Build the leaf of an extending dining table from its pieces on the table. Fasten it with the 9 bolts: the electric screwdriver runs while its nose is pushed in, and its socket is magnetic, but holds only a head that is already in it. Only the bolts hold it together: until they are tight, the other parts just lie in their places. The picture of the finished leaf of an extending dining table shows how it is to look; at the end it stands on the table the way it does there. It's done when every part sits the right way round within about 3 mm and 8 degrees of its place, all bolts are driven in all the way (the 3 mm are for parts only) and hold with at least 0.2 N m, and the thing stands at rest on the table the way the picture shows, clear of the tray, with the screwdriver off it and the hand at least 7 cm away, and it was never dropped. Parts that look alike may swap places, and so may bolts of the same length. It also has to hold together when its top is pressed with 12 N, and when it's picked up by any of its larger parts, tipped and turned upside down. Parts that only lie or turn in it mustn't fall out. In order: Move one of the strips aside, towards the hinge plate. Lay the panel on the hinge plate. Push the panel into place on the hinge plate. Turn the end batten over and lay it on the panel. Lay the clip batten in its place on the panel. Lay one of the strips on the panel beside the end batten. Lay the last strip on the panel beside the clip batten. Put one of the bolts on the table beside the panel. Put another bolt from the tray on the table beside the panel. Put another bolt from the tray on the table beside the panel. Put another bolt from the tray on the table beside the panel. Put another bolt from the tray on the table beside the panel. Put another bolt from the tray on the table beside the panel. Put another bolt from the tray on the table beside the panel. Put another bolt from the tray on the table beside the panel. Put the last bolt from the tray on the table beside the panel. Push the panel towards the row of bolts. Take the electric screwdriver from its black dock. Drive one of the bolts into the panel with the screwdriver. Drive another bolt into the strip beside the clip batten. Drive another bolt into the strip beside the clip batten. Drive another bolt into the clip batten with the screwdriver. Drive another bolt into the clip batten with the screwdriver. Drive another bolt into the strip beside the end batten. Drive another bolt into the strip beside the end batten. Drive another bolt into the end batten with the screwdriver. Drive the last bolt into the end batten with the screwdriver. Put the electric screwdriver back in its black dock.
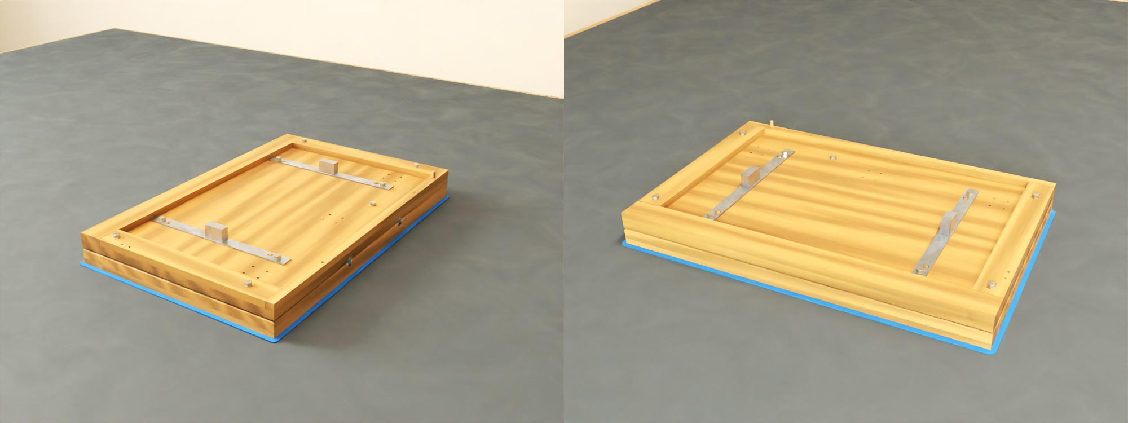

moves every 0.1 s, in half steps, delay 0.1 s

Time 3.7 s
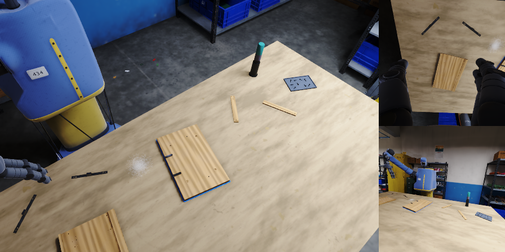C554 R384665310500600500579499561152t500408677i515590678m485590678e276574316

R501498503
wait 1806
R500496504
R500490504
R498484504e497490497
R499474502
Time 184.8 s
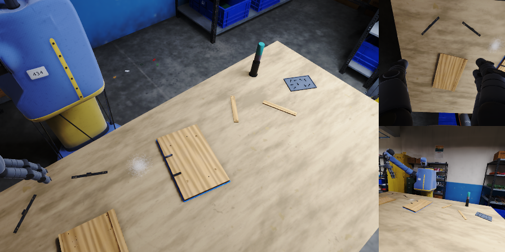C554 R385664310500600501579499561152t500408677i515590678m485590678e276574316

R501466503e499472497
R500462504e500466496
R500450504e498454495
R500448504e498452495
R501438503e498444495
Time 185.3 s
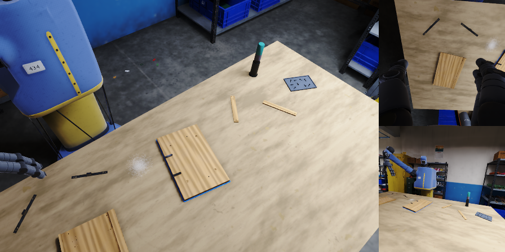C554 R384654310500600501579499561152t500408677i515590678m485590678e276563316

R501434503e499438493
R501428503e497430490
R500424504e498424488
R500422504e498418484
R501420503e496412477
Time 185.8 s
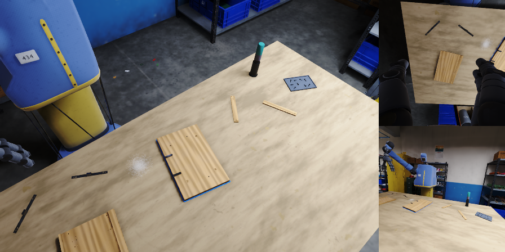C554 R384638310500600501579499561152t500408677i515590678m485590678e276550318

R501420503e497406471
R499418502e496400466
R498418504e496398457
R500420504e497396449
R500424504e498396441
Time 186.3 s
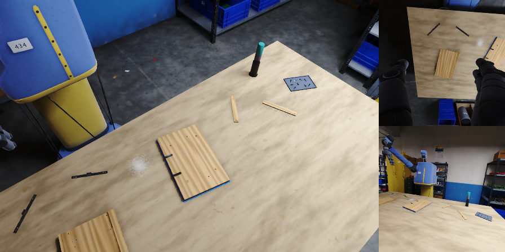C554 R384618310501600501579499561152t500408677i515590678m485590678e276532323

R500428504e497396434
R498430504e497398428
R498436504e497400421
R498444504e497404417
R498450504e498410415
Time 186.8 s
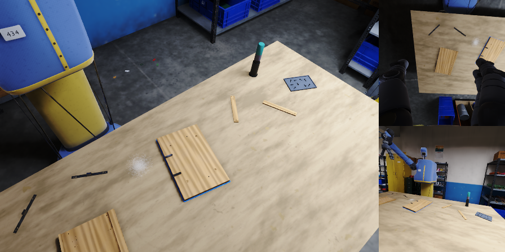C554 R385599310501600501579499561152t500408677i515590678m485590678e276513326

R498458504e497418412
R498464504e496426414
R498472504e497436417
R500482504e497446421
Re496460429
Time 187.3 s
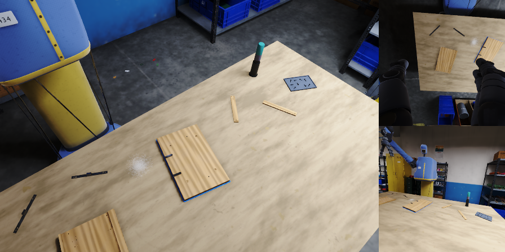C554 R385590310501600501579499561152t500408677i515590678m485590678e276505324

Re495468438
Re494474450
Re494478457
Re494476457
Re495476455
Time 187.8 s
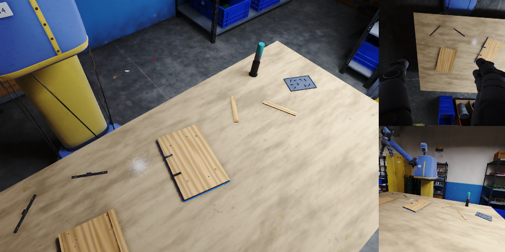C554 R385590310500600501579499561152t500408677i515590678m485590678e276503321

Re495476455
Re495476455
Re495492507
hold
hold
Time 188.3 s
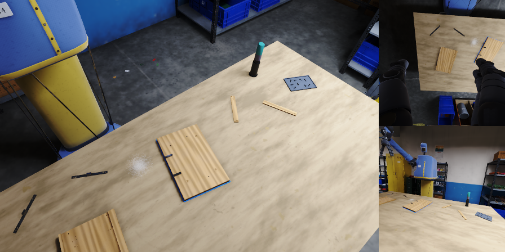C554 R385590309500600501579499561152t500408677i515590678m485590678e276502322

hold
hold
hold
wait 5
R501502503500498500500
R504508502499496502500
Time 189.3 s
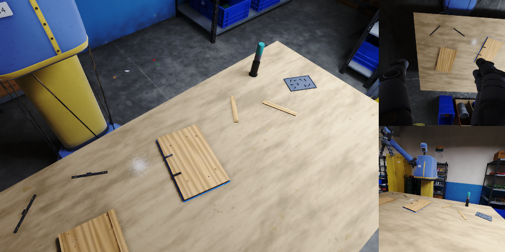C554 R385590310500600501579499561152t500408677i515590678m485590678e276501322

R506516502499494502500
R508524501497490503500
R510530502497488503500
R512536503497486503500e517522479
R512544503498484504500
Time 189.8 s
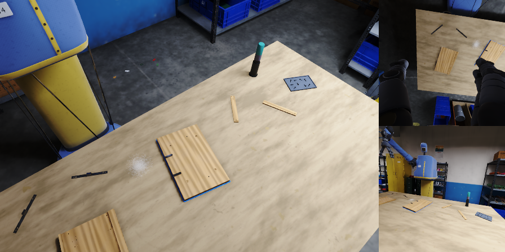C554 R387598309498600499573503569152t500408677i515590678m485590678e280504319

R513550501498482504500
R514556502498480504500
R516562504497476503500e527534470
R516568509496474505500
R518574509498474506500e534542469
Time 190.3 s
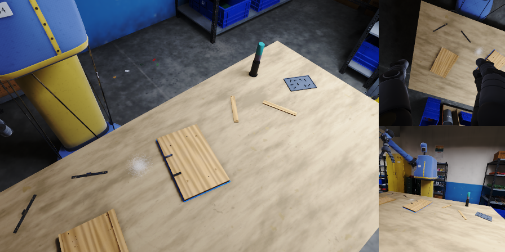C554 R390612309494600497559506580152t500408677i515590678m485590678e286509314

R519576512498472504500
R518580514498470504500e533550466
R515582517498468504500
R515588521500468504500
R515590526501466503500e537556468
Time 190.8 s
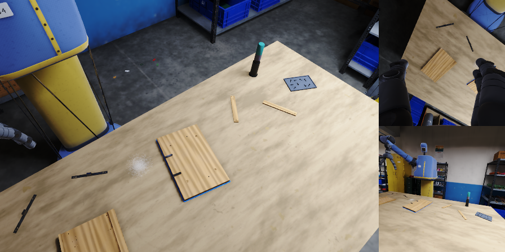C554 R394636312491599494533509594152t500408677i515590678m485590678e299521306

R516590530501466503500
R514590534502466501500e533566466
R513590538502466501500
R511588541502464501500e531568472
R511588543502464501500
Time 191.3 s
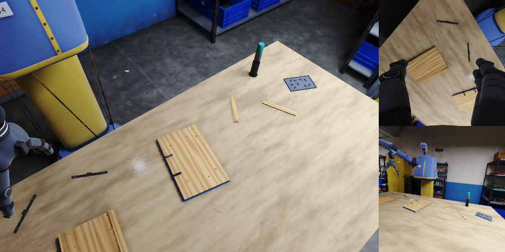C554 R398658319490599492505508600152t500408677i515590678m485590678e308533299

R509584547504466500500e528572475
R508582551505468498500
R505580552505468498500e524572479
R504574554503468497500
R503570555505470498500e521570485
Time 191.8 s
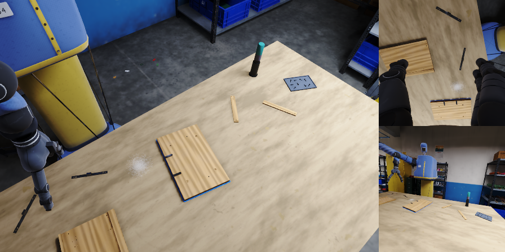C554 R400681331492599493474504596152t500408677i515590678m485590678e318549294

R503566555505472498500
R502560553505474498500e514566486
R500554552504474495500
R499550551504476495500
R499544549504480495500e507556492
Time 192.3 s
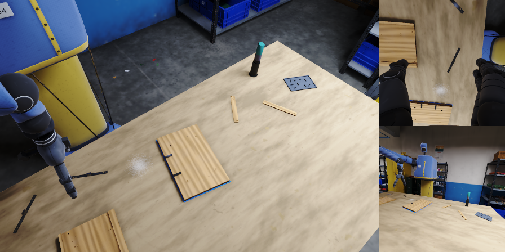C554 R400698344496600496451501587152t500408677i515590678m485590678e325565291

R498540547505482498500
R498534542505484498500
R498528538503486497500e500542496
R499522534503488497500
R499518528502490496500
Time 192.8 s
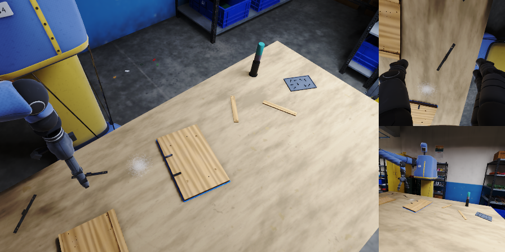C554 R400708355498600499438500579152t500408677i515590678m485590678e330577290

R499514523502492496500
R498510516501494498500
R498504510
R500500506
hold
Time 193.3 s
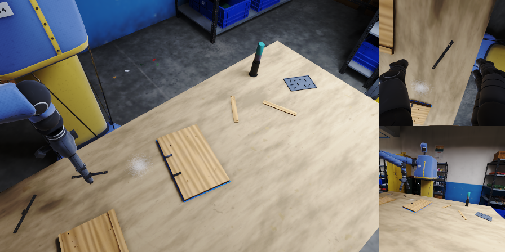C554 R400711359500600500434500575152t500408677i515590678m485590678e331581290

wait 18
R501500503t500503501i500498501m500498501
R501504503t500512504i500491503m500491503
R501510503t500520506i500484505m500484505
R501518503t500529507i500477506m500477506
R501524503500498500500t500519503i500485503m500485503
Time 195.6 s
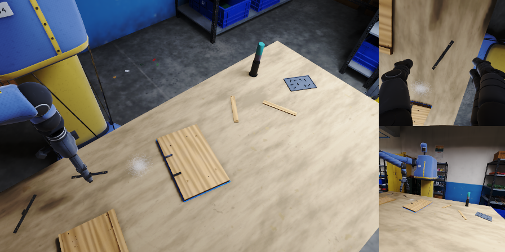C554 R400713359500600500434500575135t500422681i515580682m485580682e331582290

R501526503t500518502i500486502m500486502
R499528502t500505499i500496499m500496499
R498528504t500510498i500491499m500491499
R498528504t500504497i500496498m500496498
R501526503500500500500t500513496i500488498m500488498
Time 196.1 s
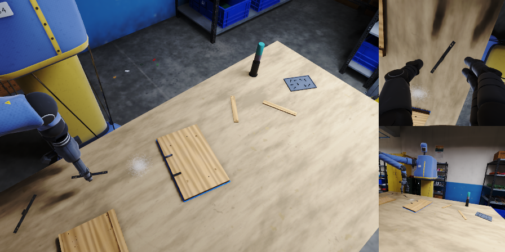C554 R400721359500600500433500575095t500444683i515562683m485562683e332589290

R499528502t500507496i500492497m500492497
R499528502t500515495i500485497m500485497
R501528503t500510495i500488496m500488496
R500528504t500525492i500475494m500475494
R500528504t500517494i500481495m500481495
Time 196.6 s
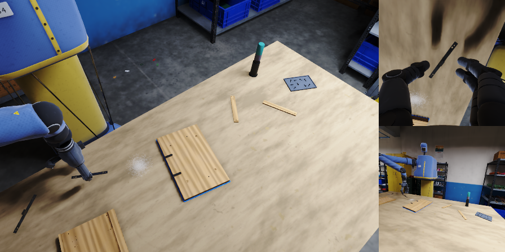C554 R400729359499600500433499574060t500461676i515544679m485544679e332595290

R500526504t500517494i500483495m500483495
R498528504500498500500t500503498i500496498m500496498e496518500
R498532504t500504497i500496497m500496497
R499528502t500503497i500497497m500497497
R500520504t500504496i500496497m500496497
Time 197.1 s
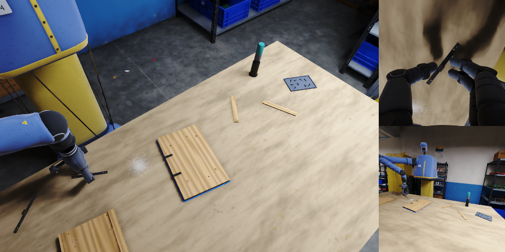C554 R399738359499600501433499574022t500480669i515524672m485524672e333602291

R501508503i500498497m500498497
Rt500501497
Ri500500499m500500498
Rt500499498i500500499m500500498
Rt500499498i500500498m500500498
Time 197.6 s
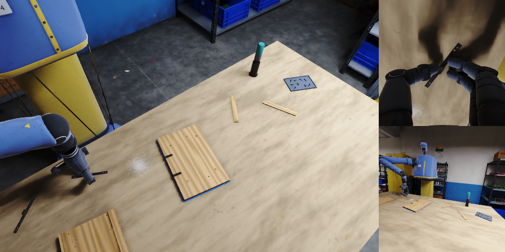C554 R399739360499600501433499574017t500483665i515522669m485522669e334603291

Rt500505493i500487484m500487484
R501500503t500510484i500487484
R501504503i500490488
R501508503t500496502i500503503m500503503
R499508502t500488508i500510506m500510506
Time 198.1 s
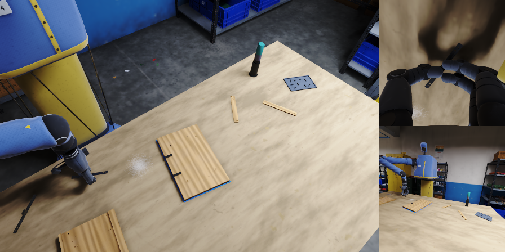C554 R400740359499600501433499574000t500491649i515510653m485510653e333603291

R499506502i500509506
R499500502t500489506m500511506
Rt500489507m500505503
Rt500490507m500501501
Rt500497502
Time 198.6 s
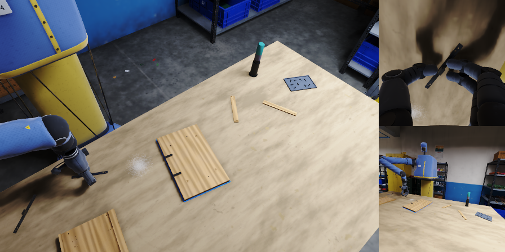C554 R400741359500600501433499574020t500478659i515519660m485521661e333604291

R500496504t500502499
hold
Rt500503499i500499500
R501494503t500504498i500498499m500497498
Rt500505498i500497499m500496498
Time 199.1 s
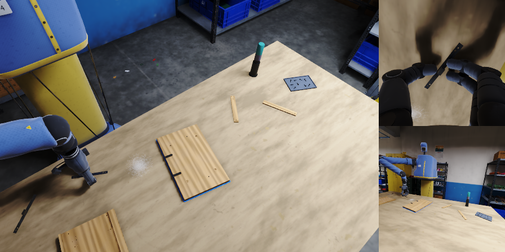C554 R400740360499600501433499574018t500479659i515519660m485520660e333604291

R501494503i500497498m500496498
Rt500503499i500497499m500497499
Rt500502499
R499498502t500502500i500498500m500498500
Rt500502500i500498500m500498500
Rt500502500i500498500m500498500
Rt500502500i500498500m500498500
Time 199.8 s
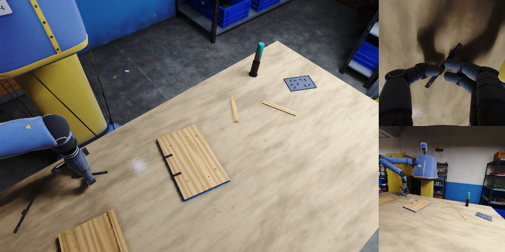C554 R400740359499600501433499574007t500485657i515514658m485515658e333604291

Rt500502500i500498500m500498500
Rt500502500i500498500m500498500
Rt500502499i500498500m500498500
Rt500502499i500498500m500498500
Rt500502500i500498500m500498500
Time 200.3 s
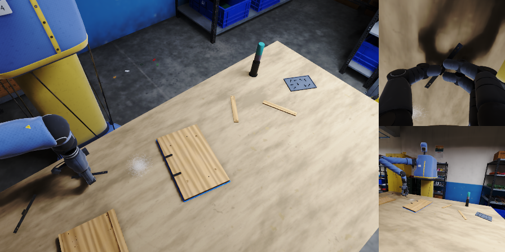C554 R400740359499600501433499574002t500487657i515511658m485512658e333604291

Rt500502500
Ri500498500
Rt500503499m500497499
hold
Ri500499500m500496499
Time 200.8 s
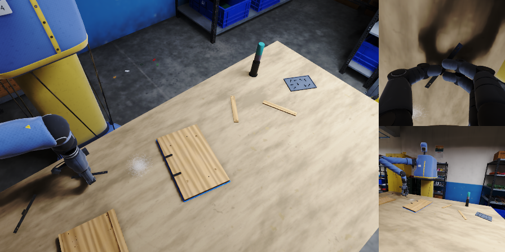C554 R400740359500600501433499574000t500488657i515509658m485512659e333604291

hold
Rt500503499i500499500
hold
hold
Ri500499500m500495498
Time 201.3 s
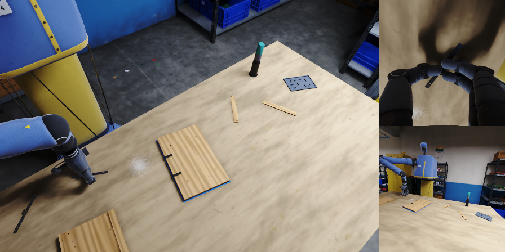C554 R400740359500600501433499574000t500488657i515508658m485512660e333604291

hold
hold
hold
R501496503
R501492503
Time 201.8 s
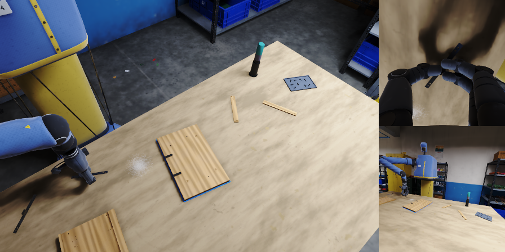C554 R400740359500600501433499574000t500488657i515507658m485512660e333604291

R501486503t500504499
R505480504
R511474505i500499500m500494497
R524470510t500504498
R534470516
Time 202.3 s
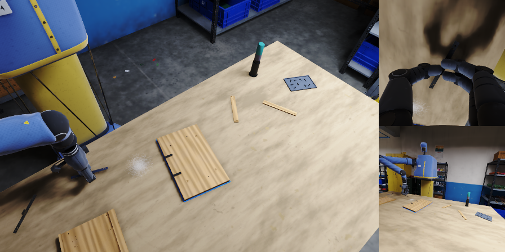C554 R401735360500600501433499574000t500489658i515507658m485512660e334601291

R549472524
R559474526e555486514
R569482528
R571490527500502500500
R572500529
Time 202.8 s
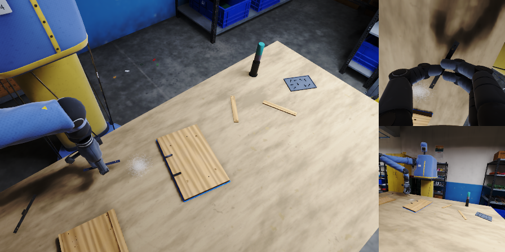C554 R416730366499600501433499574000t500489658i515506658m485512660e347598294

R570506529m500493497e563510526
R566512529
R558516528
R545522523i500499500m500493496
R533522515
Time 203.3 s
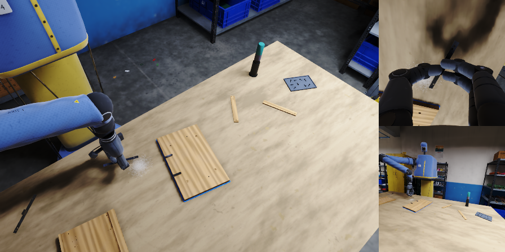C554 R433733372499600501433499574000t500489658i515506658m485512661e364601301

R520518508
R510514506
R504510506
R500506504
hold
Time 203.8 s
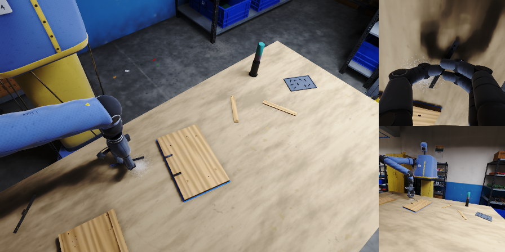C554 R437738374499600501433499574000t500489658i515505658m485512661e369606304

hold
hold
hold
Rt500504498
hold
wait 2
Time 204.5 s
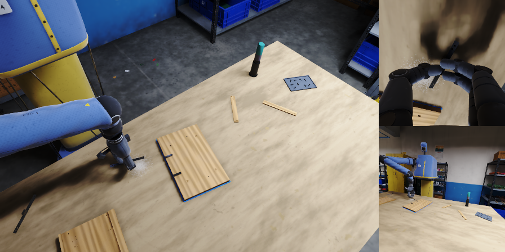C554 R436738374500600501433499574000t500489658i515505658m485512661e369606304

hold
hold
Rm500492495
hold
hold
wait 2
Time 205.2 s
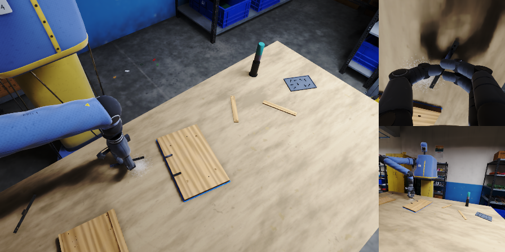C554 R436738374500600501433499574000t500489659i515505658m485512661e369606304

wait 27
R503500503
R505504504
R505506504
R505506504
R503506503
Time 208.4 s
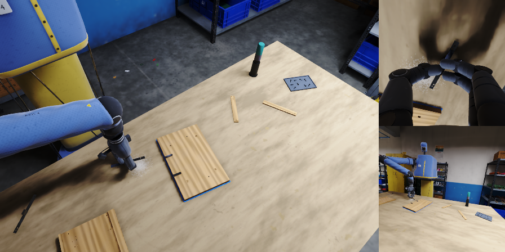C554 R437739374499600501433499574000t500489659i515505658m485512660e369606305

R499498502
R499496502
hold
R501498503m500493496
hold
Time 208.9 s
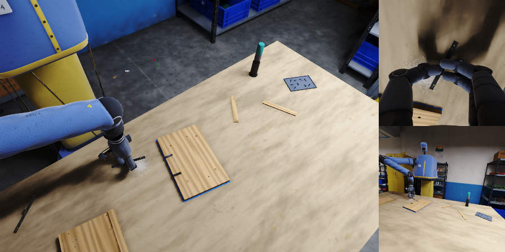C554 R437739374500600501433499574000t500489659i515505658m485512660e370607305

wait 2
Rt500503498m500494497
Rt500501499m500498499
Rt500499500i500501500m500501500
Rt500498500i500503500m500502500
Rt500496500i500504500m500504500
Rt500492500i500510501m500508500
Ri500511501m500506500
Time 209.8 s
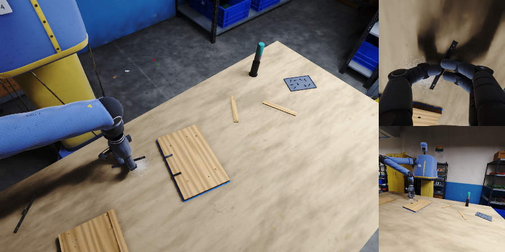C554 R437739374500600501433499574001t500487659i515508658m485513660e370607305

Rt500495500i500509501
Ri500505501
hold
hold
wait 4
R501492503
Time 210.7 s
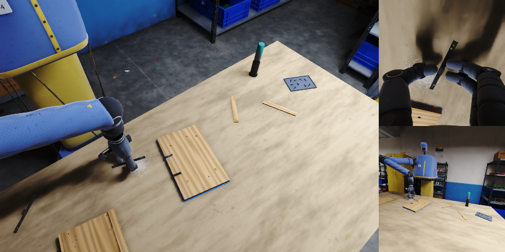C554 R437739374500600501433499574016t500480659i515518660m485519660e370607305

R501482503
R502472501
R500466500
R499470502
R498478504
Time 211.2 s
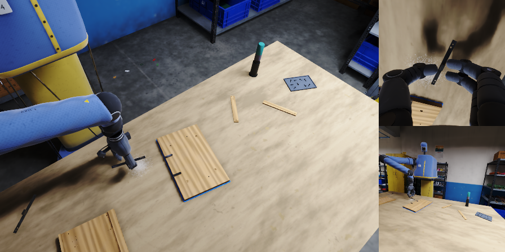C554 R438733374500600501433499574016t500480659i515518660m485519660e369603304

R499488502
hold
R501498503
hold
hold
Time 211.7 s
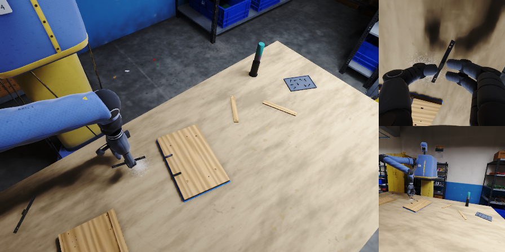C554 R437732374500600501433499574016t500480659i515518660m485519660e369602304

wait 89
R501494503
R501486503
R501472503
R501454503
R501446498500502500500t500495500i500506501m500505500
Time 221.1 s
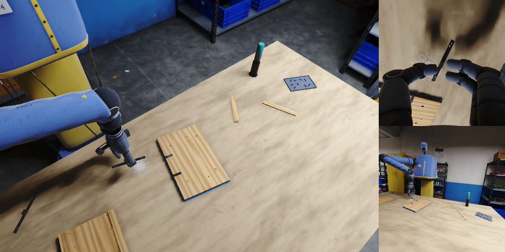C554 R438729374500600501433499575016t500480659i515518660m485519660e369600303

R501448487500506500500
R502460473500512500500t500494500i500507500m500506500e479470487
R505476457500518500500t500488500i500512500m500512500
R504488448499522502500t500495500i500505500m500505500
R506490444499522502500t500490502i500511504m500511504
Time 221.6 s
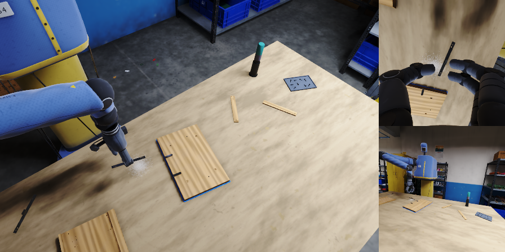C554 R438718367500600501441500581036t500470659i515529660m485528660e363592300

R505494446500522500500t500497500i500502500m500503500
R505492446500524500500t500493505i500510509m500510509
R507492447500524500500t500495505i500507506m500507506
R507494447500522500500t500489515i500509513m500508513e476494490
R507494447498522499500t500494508i500505506m500505506
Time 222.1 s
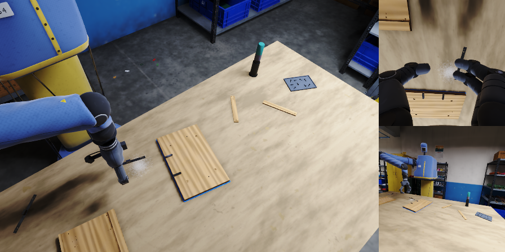C554 R440717352500600501460499591056t500461664i515540668m485540668e355591297

R507490445498524499500t500489510i500507507m500507507
R506494438500528500500t500498503i500503504m500503504
R507490423500532500500t500492504i500510504m500510504
R508492411498536499500t500484501i500516502m500516502
R509492404498538499500t500476501i500523501m500523501
